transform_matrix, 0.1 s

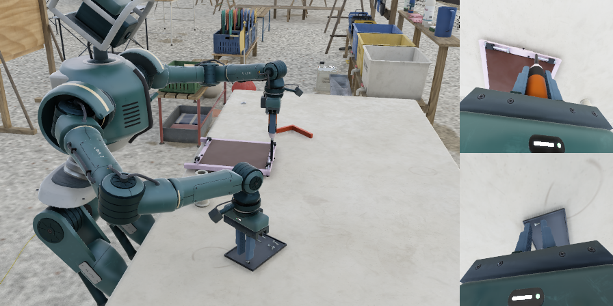R 478 -251 42, 0 0 -100, -80 59 0, 19. L 488 339 153, 0 0 -100, 1 -100 0, 30. Base. Camera 602 -1196 738, -16 90 -41, 98 17 1
right matrix: -0.594 -0.804 0.003 0.478 -0.804 0.594 0.002 -0.251 -0.003 -0.001 -1.000 0.042; gripper: 0.019
left matrix: 1.000 0.008 0.001 0.488 0.008 -1.000 0.001 0.339 0.001 -0.001 -1.000 0.153; gripper: 0.030
base: 0.000 0.000 0.000

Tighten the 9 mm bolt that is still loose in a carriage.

right matrix: -0.594 -0.804 0.002 0.479 -0.804 0.594 0.001 -0.251 -0.003 -0.001 -1.000 0.042
left matrix: 1.000 0.007 -0.001 0.488 0.007 -1.000 0.001 0.339 -0.001 -0.001 -1.000 0.146; gripper: 0.000
